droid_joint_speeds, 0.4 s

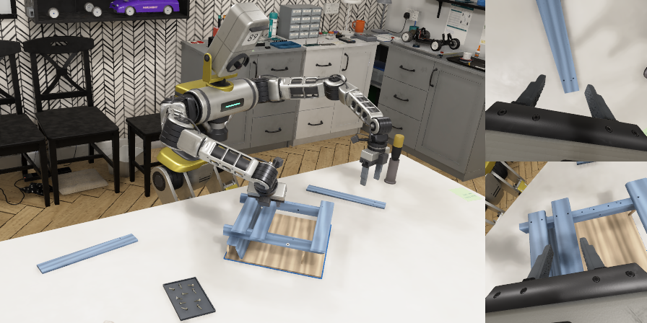R joints 103 41 -117 70 -33 84 -104, 477 -187 124, -33 58 -75, 86 51 1, 49. L joints 105 32 -119 61 -69 79 20, 573 265 98, 0 0 -100, 7 100 0, 72. Torso joints 306. Base. Camera 1391 -1341 944, -61 67 -42, 72 69 7

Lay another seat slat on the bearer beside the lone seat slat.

[0.55, 0.32, 0.01, 0.72, -0.72, -0.33, -0.09, 0.55, -0.06, -0.02, -0.08, -0.01, 0.03, -0.12, 0.96, 0.35, -0.003, 0.000, 0.000, 0.000]
